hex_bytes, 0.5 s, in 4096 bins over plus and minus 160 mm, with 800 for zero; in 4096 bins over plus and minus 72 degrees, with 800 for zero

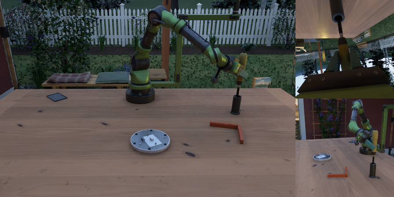R 447 336 1119, 75 50 44, -51 0 86, 33. Camera 539, 0 38 92, 100 0 0

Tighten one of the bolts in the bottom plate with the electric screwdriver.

7707E560180A80880AFFF
